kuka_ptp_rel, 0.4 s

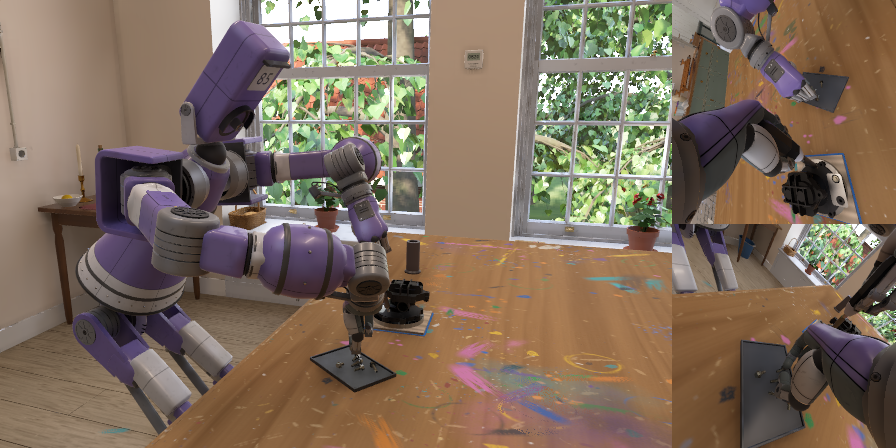R joints 118 46 -97 78 126 -74 -89, 524 -179 793, 0 1 -100, -37 93 0, 0, tips 18 36 106, 18 58 108, 7 44 74, -10 40 66. L joints 128 22 -85 105 69 -80 18, 521 -24 920, 19 36 -91, -51 83 23, 21, tips 14 -29 124, 24 -67 125, 6 -63 125, -10 -43 56. Torso joints 310. Base. Camera 816 -1068 1256, -34 91 -22, 94 34 -1

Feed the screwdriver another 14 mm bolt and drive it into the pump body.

L: GRIP(6.4)
L: SET_thumb({thumb_x 0.2, thumb_y 3.0, thumb_z 1.9})
L: SET_index({index_x 0.4, index_y -0.9, index_z 0.3})
